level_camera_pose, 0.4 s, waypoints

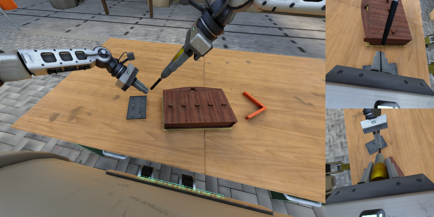R 40 212 336, -56 82 11, 20 0 98, 34. L -80 365 361, 72 68 -15, -20 0 -98, 2. Base. Head 11 55. Camera 1228, 0 82 58, 100 0 0
R510553334444582511520500598034 L480591340572568485480500402002 B500500500 E500500

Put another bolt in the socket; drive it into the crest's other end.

R507555335444582511520500598025 L480591340572568485480500402000
